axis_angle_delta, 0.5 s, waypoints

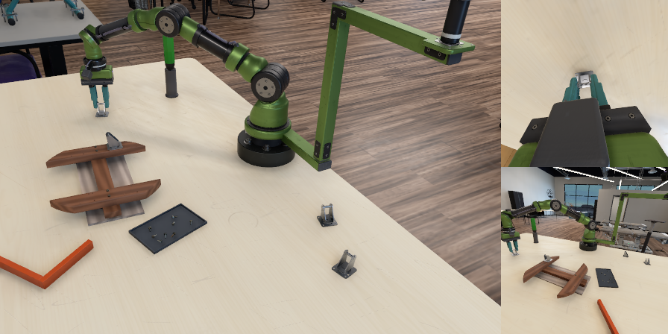R 367 -451 36, 1 0 -100, -95 31 -1, 24. Camera 602 977 674, -42 -74 -54, -88 47 3

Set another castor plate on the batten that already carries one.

position: 0.2 0.4 1.8; rotation: -0.23 0.50 0.84 0.5; gripper: 0.0
